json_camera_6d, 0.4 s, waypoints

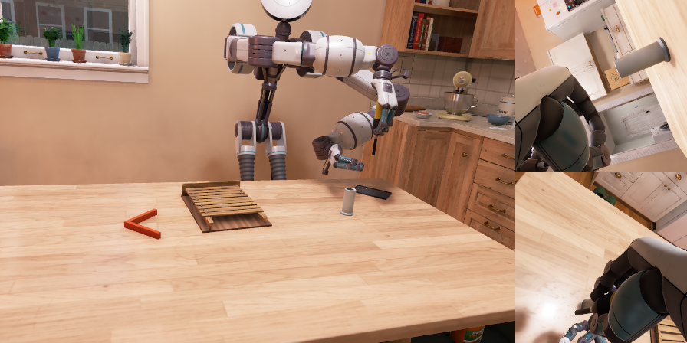R 437 -157 1469, -20 87 45, 1 46 -89, 19, tips 22 39 153, 34 76 154, 9 80 153. L 397 -13 1522, 82 29 -49, 52 -3 85, 0, tips 24 -49 133, 28 -65 136, 9 -54 87. Base. Camera 539, 8 -95 -29
{"right": {"position": [0.437, -0.157, 1.469], "rotation": [0.980, 0.173, 0.097, 0.006, 0.464, -0.886], "gripper": 0.019, "thumb": [0.022, 0.039, 0.153], "index": [0.034, 0.076, 0.154], "middle": [0.009, 0.080, 0.153]}, "left": {"position": [0.397, -0.013, 1.522], "rotation": [-0.232, 0.957, 0.172, 0.519, -0.028, 0.854], "gripper": 0.000, "thumb": [0.024, -0.049, 0.133], "index": [0.028, -0.065, 0.136], "middle": [0.009, -0.054, 0.087]}, "base": [0.000, 0.000, 0.000]}

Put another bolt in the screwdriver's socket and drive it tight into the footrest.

{"right": {"position": [0.437, -0.158, 1.469], "rotation": [0.980, 0.174, 0.097, 0.005, 0.464, -0.886], "gripper": 0.004, "thumb": [0.024, 0.062, 0.145], "index": [0.032, 0.069, 0.152], "middle": [0.009, 0.066, 0.147]}, "left": {"position": [0.404, -0.025, 1.513], "rotation": [-0.231, 0.957, 0.172, 0.519, -0.028, 0.854], "gripper": 0.000, "thumb": [0.025, -0.051, 0.132], "index": [0.028, -0.063, 0.134], "middle": [0.009, -0.054, 0.084]}, "base": [0.000, 0.000, 0.000]}
